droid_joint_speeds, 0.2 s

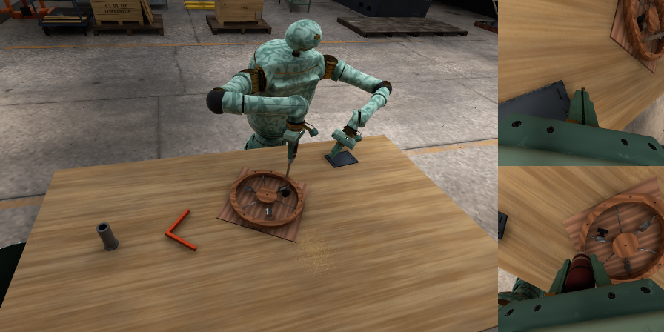R joints 119 57 -97 116 -116 104 -3, 489 -243 941, 9 5 -99, 50 -87 0, 35. L joints 93 41 -96 113 -109 55 17, 473 40 814, 5 -57 -82, -64 -65 42, 2. Torso joints 210. Base. Camera 1128 -873 1631, -62 41 -66, 50 86 6

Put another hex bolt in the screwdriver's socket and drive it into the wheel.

[0.00, 0.00, 0.00, -0.01, 0.00, -0.01, 0.00, 0.78, -0.44, -0.11, 0.28, -0.21, 0.41, -0.78, -0.95, 1.00, 0.000, 0.000, 0.000, 0.00]
